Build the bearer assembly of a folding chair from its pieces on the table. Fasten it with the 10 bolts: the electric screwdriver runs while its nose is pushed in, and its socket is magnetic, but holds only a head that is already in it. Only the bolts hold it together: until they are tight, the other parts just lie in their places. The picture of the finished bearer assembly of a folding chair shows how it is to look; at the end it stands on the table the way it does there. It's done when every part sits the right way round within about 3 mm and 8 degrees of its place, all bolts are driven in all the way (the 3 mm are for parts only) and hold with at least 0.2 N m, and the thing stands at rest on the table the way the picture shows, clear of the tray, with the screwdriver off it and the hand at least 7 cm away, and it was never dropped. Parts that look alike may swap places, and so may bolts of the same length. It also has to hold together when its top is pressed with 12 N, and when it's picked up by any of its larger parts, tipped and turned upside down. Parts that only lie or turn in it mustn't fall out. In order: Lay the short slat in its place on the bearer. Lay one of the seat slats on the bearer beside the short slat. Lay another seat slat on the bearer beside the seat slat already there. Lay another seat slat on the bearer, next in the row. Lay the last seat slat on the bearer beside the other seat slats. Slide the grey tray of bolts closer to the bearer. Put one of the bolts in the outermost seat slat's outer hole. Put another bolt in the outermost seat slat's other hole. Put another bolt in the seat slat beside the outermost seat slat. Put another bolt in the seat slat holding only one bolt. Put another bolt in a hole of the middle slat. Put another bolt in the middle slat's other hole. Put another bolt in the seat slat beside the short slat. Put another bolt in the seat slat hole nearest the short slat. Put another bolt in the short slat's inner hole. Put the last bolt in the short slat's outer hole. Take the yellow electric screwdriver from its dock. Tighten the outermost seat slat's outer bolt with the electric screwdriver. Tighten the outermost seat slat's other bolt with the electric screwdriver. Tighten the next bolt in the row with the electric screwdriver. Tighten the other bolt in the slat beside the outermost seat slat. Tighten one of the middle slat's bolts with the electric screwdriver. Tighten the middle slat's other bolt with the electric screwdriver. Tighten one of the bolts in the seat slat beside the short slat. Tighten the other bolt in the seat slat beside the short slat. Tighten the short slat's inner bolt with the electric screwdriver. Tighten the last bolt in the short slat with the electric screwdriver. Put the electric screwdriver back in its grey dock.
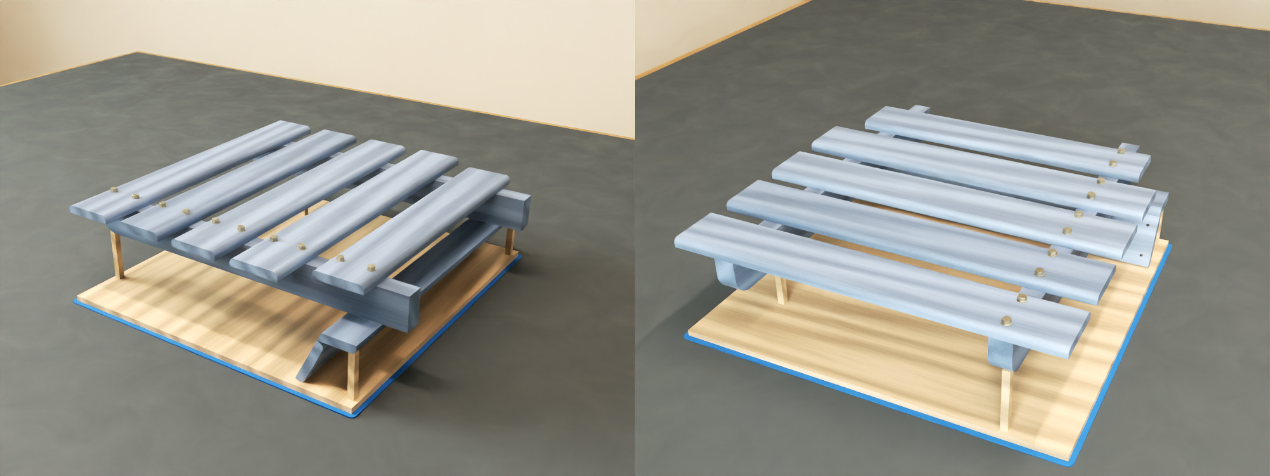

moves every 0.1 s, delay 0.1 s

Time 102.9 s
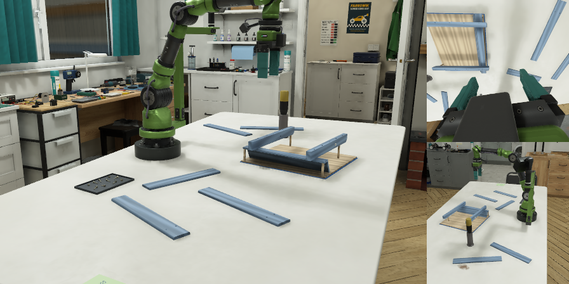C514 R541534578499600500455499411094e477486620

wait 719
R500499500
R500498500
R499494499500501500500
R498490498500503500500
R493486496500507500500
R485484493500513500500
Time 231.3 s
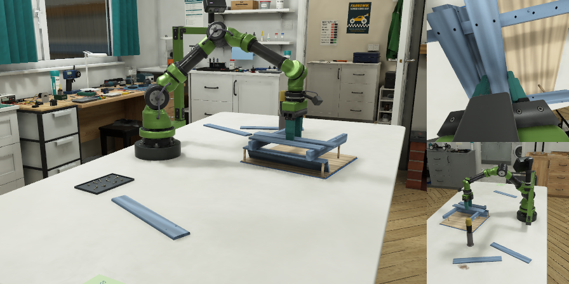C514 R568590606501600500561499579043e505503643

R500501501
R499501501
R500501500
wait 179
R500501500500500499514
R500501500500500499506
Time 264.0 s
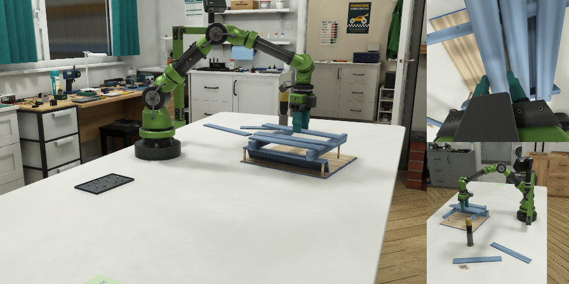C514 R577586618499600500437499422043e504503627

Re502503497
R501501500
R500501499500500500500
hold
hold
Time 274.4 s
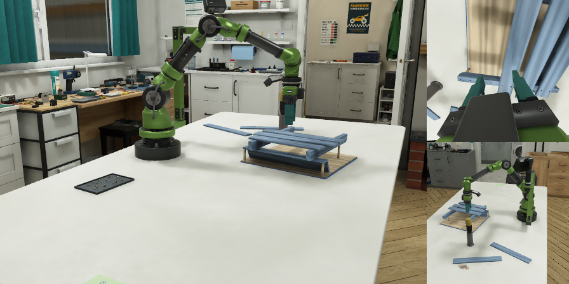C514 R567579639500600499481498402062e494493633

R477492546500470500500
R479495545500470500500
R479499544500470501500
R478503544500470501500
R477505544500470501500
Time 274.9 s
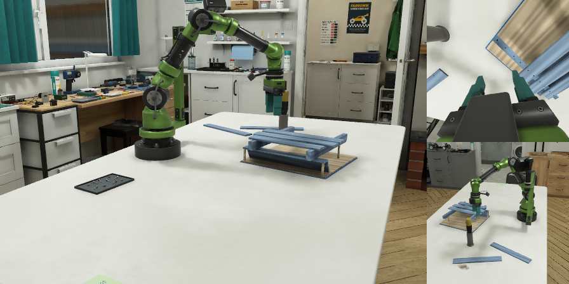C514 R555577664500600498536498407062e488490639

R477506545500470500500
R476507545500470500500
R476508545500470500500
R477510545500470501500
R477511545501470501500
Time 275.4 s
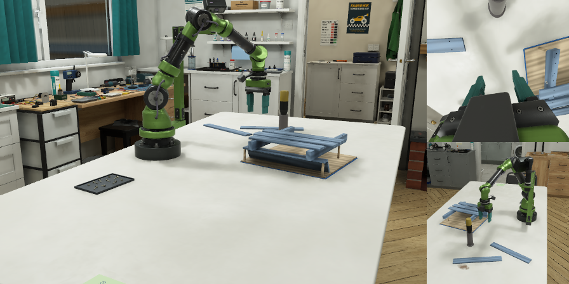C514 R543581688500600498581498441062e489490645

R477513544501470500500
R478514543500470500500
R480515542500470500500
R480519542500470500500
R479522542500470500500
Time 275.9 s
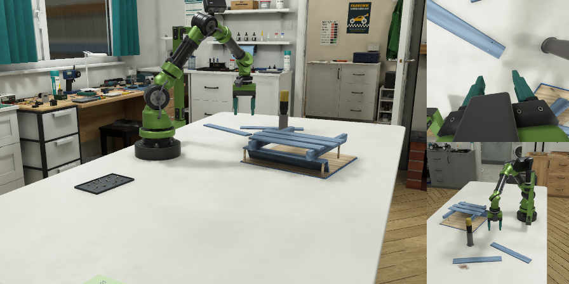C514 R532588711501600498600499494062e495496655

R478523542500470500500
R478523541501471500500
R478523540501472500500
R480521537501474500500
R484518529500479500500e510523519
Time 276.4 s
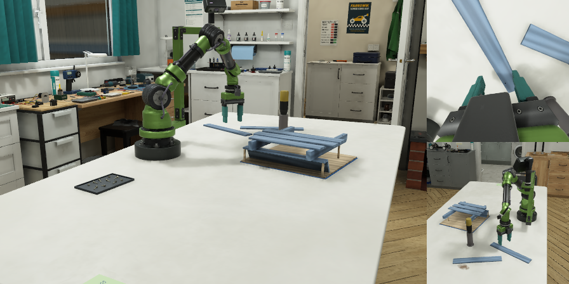C514 R521601733501600498588500547062e500508670

R490515520500485500500
R495510510501492500500
R498505504501497500500
hold
R500500500500500500500
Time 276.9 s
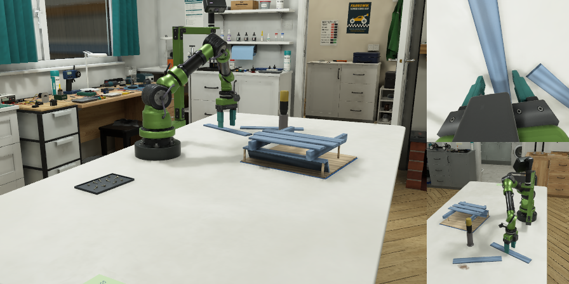C514 R517607741501600499578500563062e502513674

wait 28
R501501500
R501505500
R500508500
R500509500
R500508500
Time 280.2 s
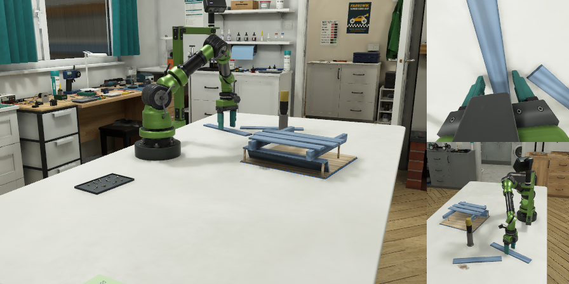C514 R517609740501600499578500563062e503515674

R500506500
R500504499
hold
R500502499500500500460
R500502499500500500460
R500502499500500500460e503503499
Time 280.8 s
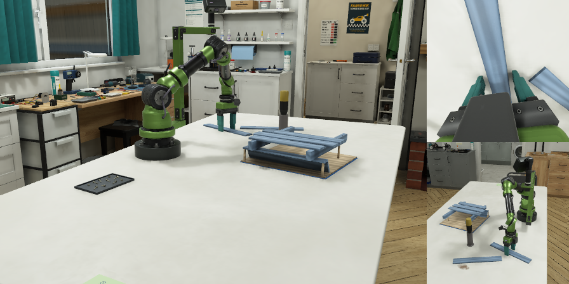C514 R517611740501600499578500563062e503515675

hold
hold
R500502500499500500467
hold
hold
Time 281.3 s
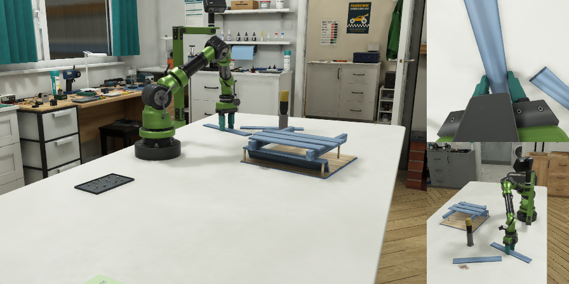C514 R517611740500600499578500563043e504516674

R501502500500500499500
hold
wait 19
R501500500
R501498499
R502493495500503500500
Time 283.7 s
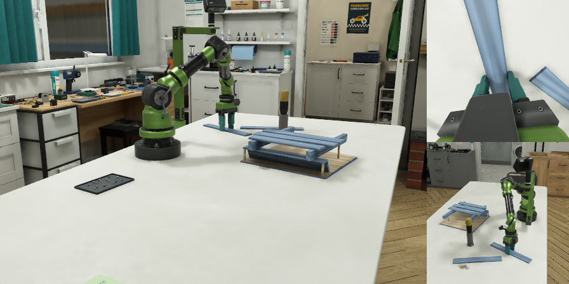C514 R517611740501600499578500563043e504515674

R502487490500507500500
R504481480500514500500
R506478470500520500500
R508476462500525500500
R509475456499528501500
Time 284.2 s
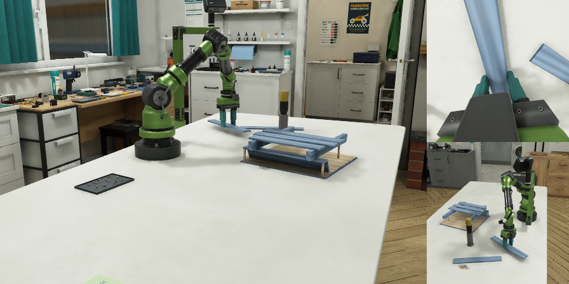C514 R519602730501600499591499542043e501504663

R508476453499529501500
R507478452499530500500
R507478452499531500500
R509477453500531501500
R513480453500530501500
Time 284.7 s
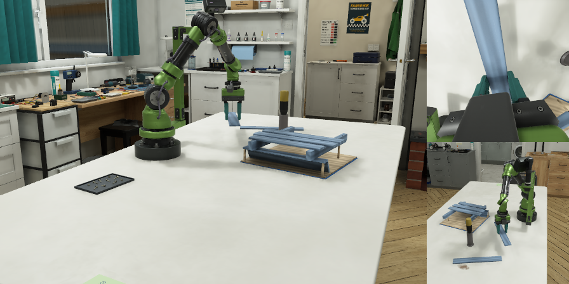C514 R523590705501600499599499488043e488490647

R517485453499530500500
R523488454499530500500
R527489456500530500500
R529489457500530500500
R528490458500530500500
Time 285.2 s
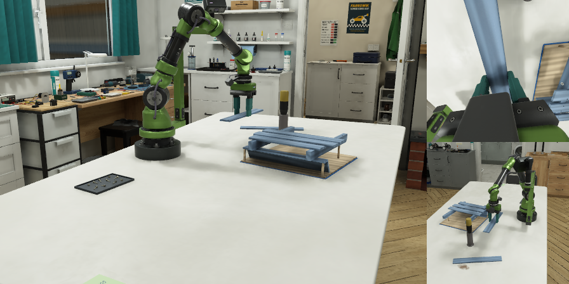C514 R534582680500600499577500437043e481486639

R528489457500530500500
R529489456499530500500
R530492458499530500500
R531496461500530500500
R534501465500530500500
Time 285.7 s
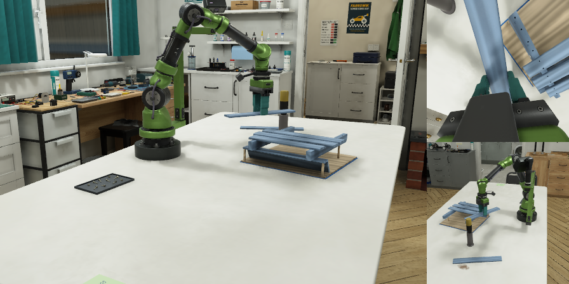C514 R549577658499600499531499405043e484487634

R538504468500530500500
R541507469499530499500
R543509470499530499500
R542511471500530499500
R540512473500529499500
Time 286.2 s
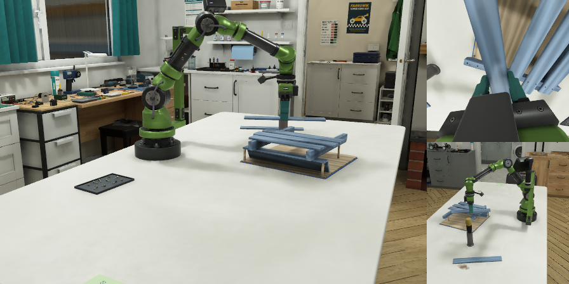C514 R570580640498600499475499403043e500498630

R536512477500525499500
R531512482500521500500
R522511488500514500500
R513509493500508499500
R506505497500504499500
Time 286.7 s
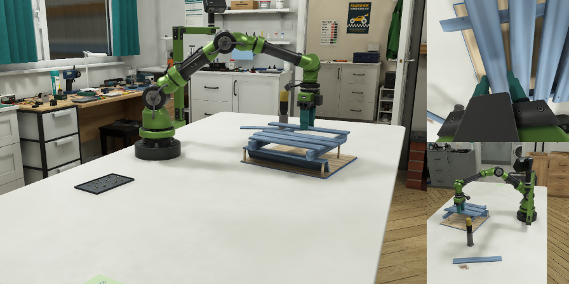C514 R586587630498600500440499420043e511511629

R501503499
hold
hold
hold
hold
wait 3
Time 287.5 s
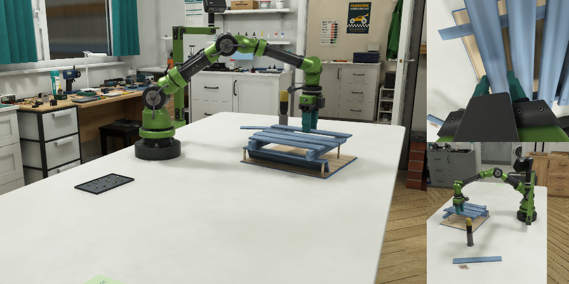C514 R587588630499600500438499421043e512511629

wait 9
R499501502
R498501503
R499502503501499499500e499499496
R500502501
R500502500500500500500
R501503500
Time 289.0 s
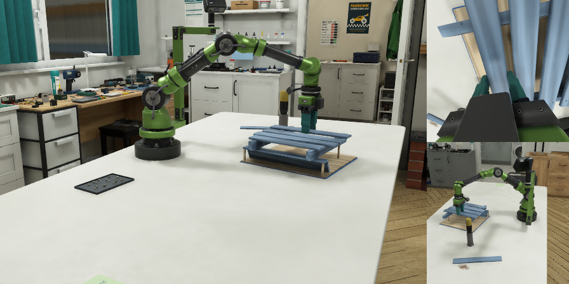C514 R586589631499600501439500421043e511511628

R501503500
R500502499
R500502499
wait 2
R501502499
R500502500
R500503500
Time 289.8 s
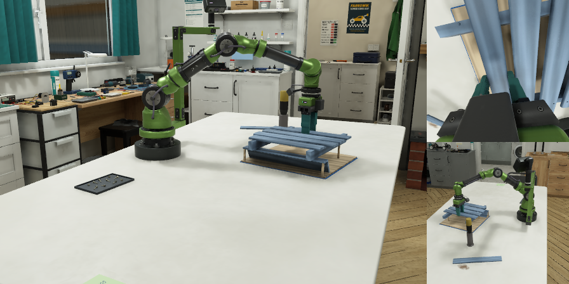C514 R586590631499600500439500421043e512511628

R500503499
hold
hold
R501502499
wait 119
R501503499500500500514
R501503499500500500506
hold
hold
hold
R500501500
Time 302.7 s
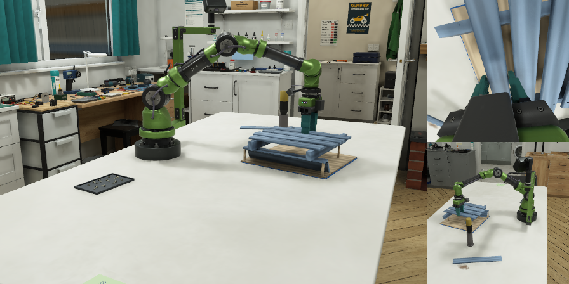C514 R586590631499600501439500421053e512512628

hold
R500497500
R500495500
R499492501
R497488504500499500460
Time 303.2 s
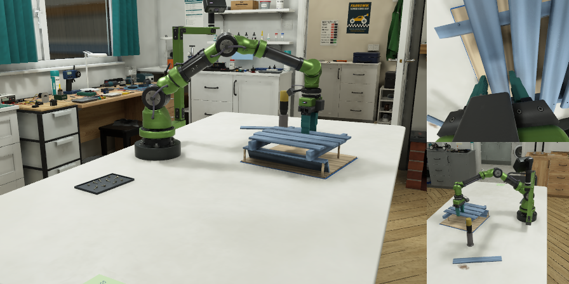C514 R586589630499600501439500421049e511511628

R494484512501498499460
R490482520502498498460
R483481528502497497460
R478481535503496497471
R475481540503495497500
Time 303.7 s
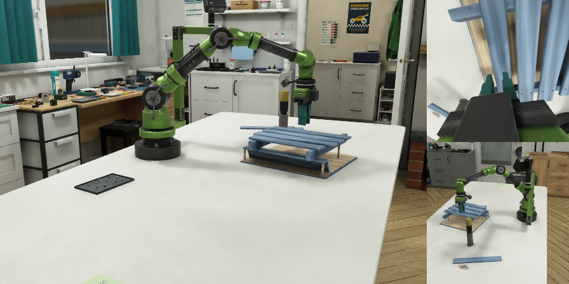C514 R580580640503600503442504419009e503501632

R474481543504495496500
R475481543504495496500
R478482543503495496500
R480487544503495496500
R482494545504495496500
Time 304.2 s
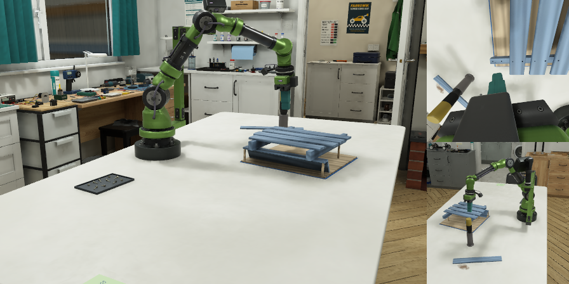C514 R568570663510599509451513414000e490490637

R487500547503494496500
R491504551503494496500
R494506552503495496500
R495507552503495496500
R496507552503495495500
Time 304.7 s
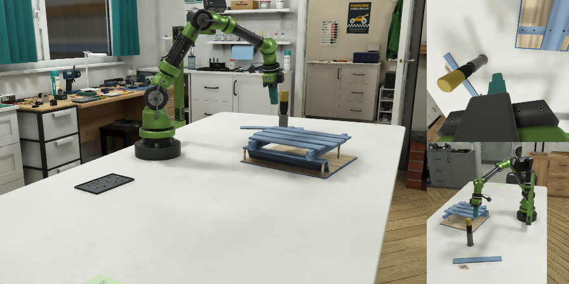C514 R563571690516597516461521410000e489491645

R496508553503495495500
R497511551503495495500
R498514548503495495500
R501516545503495495500
R505519544503495495500
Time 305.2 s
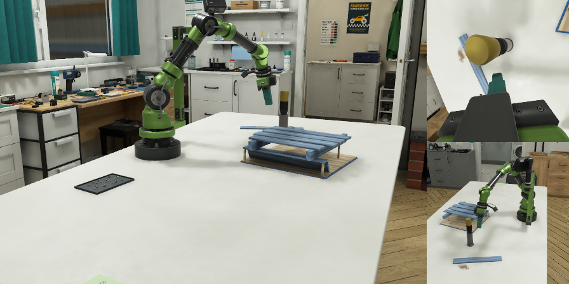C514 R561578717523595523472529408000e495496656

R509523543503495494500
R512526542503495494500
R514528541503496494500
R515529541503496494500e517534525
R513529542503495495500e519538522
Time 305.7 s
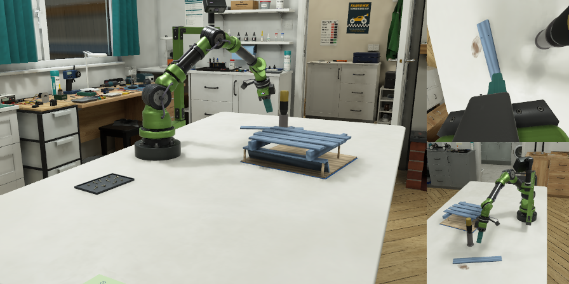C514 R567591740530591529483535408000e503511670

R512528540502496495500e517541519
R509523532502497495500
R507518522501498496500e508527511
R504511513501499498500
R502506506
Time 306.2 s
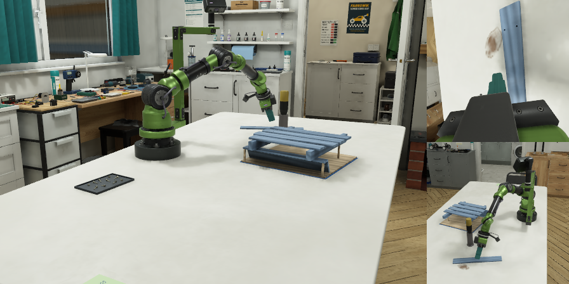C514 R572603757535588534492539408000e509528678

hold
R501501500
hold
hold
hold
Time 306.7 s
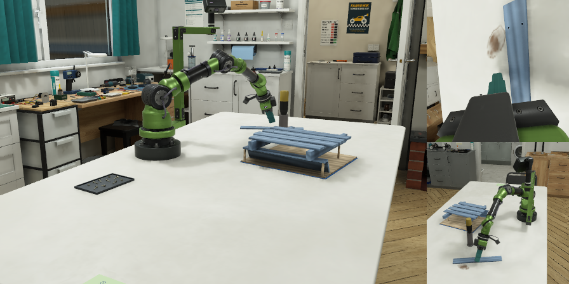C514 R572604758535587534492539408000e509529678

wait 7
R499503500
R499506501
R499508501e503506499
R500508500
R500507499
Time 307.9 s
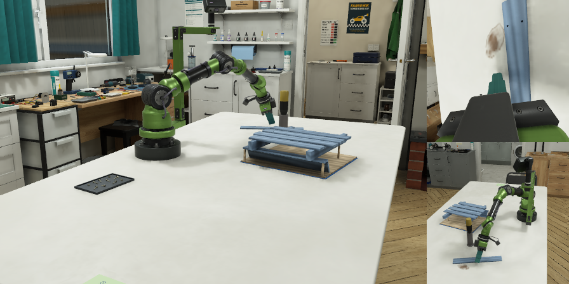C514 R572607758535587534492539408000e510530678

R499506500
R499503499500499500500
R499501497
R499500495
R499500493
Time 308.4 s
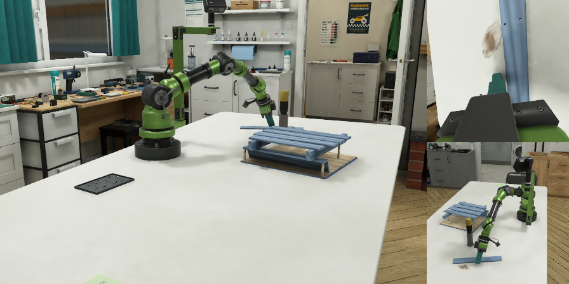C514 R572609757535587535492539408000e510530677

R499499490
R499499488
R498500486
R498502483
R498502483
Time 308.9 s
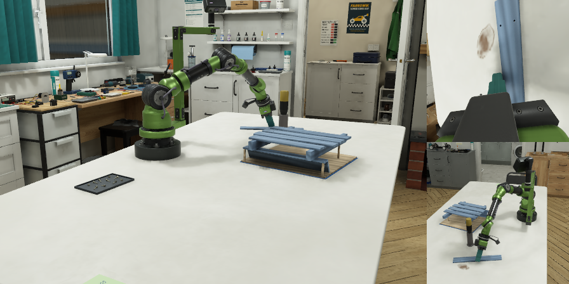C514 R571608751535587535493540409000e511524672

R498501482
R498501482
R498501483
R498502486
R498502491
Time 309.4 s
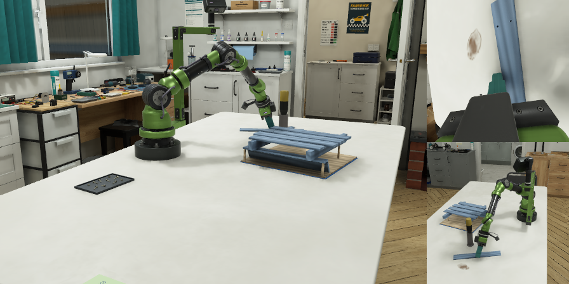C514 R570608743535587535493540408000e510519667

R499501497
R500499502
R501495504
R501490505
R500492503
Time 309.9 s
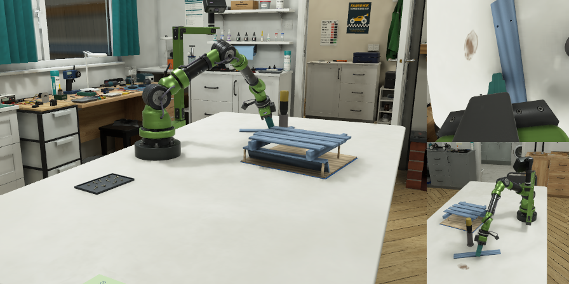C514 R569607742535587534492539408000e510518667

R500496501
hold
hold
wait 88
R500499500
R500498500
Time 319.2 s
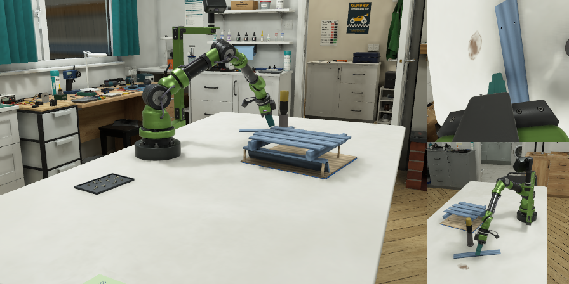C514 R569605743535587534492539408000e510518667

R500495500499500501500
R499493499497500502500
R496492495494499505540
R491492489489498510540
R490496485484497514540
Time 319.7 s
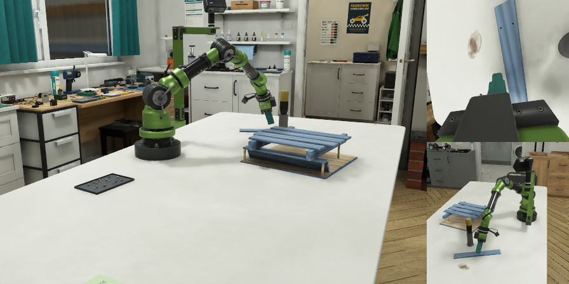C514 R568602740527593526490530405000e510518667

R488503485481496517540
R489509486482497516540
R491512490486498514540
R494511493491498509536
R497508497495499505500
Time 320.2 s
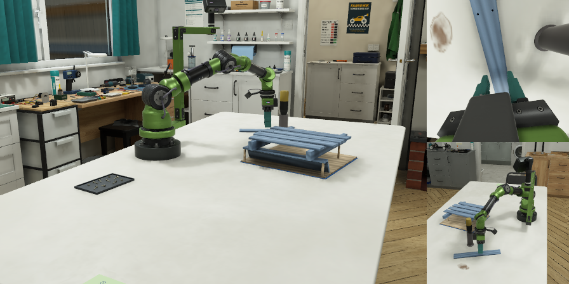C514 R563605734501600501492501400055e511531676

R499504499
hold
hold
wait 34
R500501500
R500506501
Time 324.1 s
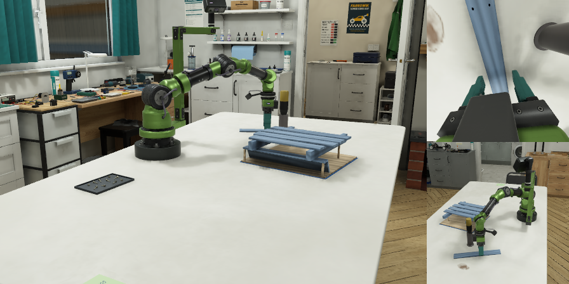C514 R563607734500600499492499400062e511533678

R500509501
R500509501
R500506500
R500504500
R500503500
